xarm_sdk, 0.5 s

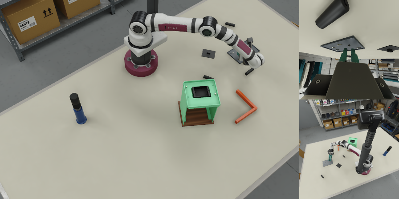R 275 436 791, -61 44 -67, -60 -80 2, 12. Camera 899 -643 2135, -43 33 -84, 61 79 0
arm.set_servo_cartesian([275.4, 435.9, 791.4, 178.6, 48.3, -37.7])
arm.set_gripper_position(128)

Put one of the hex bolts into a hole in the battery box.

arm.set_servo_cartesian([276.0, 435.8, 787.1, 179.7, 49.7, -37.6])
